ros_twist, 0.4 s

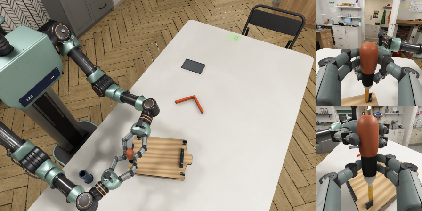R 648 -51 205, 19 98 -4, 98 -19 2, 22, tips 0 -20 144, 12 19 146, -12 19 146. L 647 -39 253, 16 -99 -4, -99 -16 0, 27, tips 0 21 145, 12 -23 146, -12 -23 146. Base. Camera 949 -234 1088, -32 46 -83, 86 51 -5

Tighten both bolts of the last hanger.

right_twist: {linear: {x: -0.002, y: -0.001, z: -0.011}, angular: {x: 0.00, y: 0.00, z: 0.00}}
right_gripper: {position: 0.008}
right_thumb: {thumb_x: 0.000, thumb_y: 0.000, thumb_z: 0.000}
right_index: {index_x: 0.000, index_y: 0.000, index_z: 0.000}
right_middle: {middle_x: 0.000, middle_y: 0.000, middle_z: 0.000}
left_twist: {linear: {x: -0.002, y: 0.000, z: -0.010}, angular: {x: 0.00, y: 0.00, z: 0.00}}
left_gripper: {position: 0.013}
left_thumb: {thumb_x: 0.000, thumb_y: 0.000, thumb_z: 0.000}
left_index: {index_x: 0.000, index_y: 0.000, index_z: 0.000}
left_middle: {middle_x: 0.000, middle_y: 0.000, middle_z: 0.000}
cmd_vel: {linear: {x: 0.000, y: 0.000}, angular: {z: 0.000}}
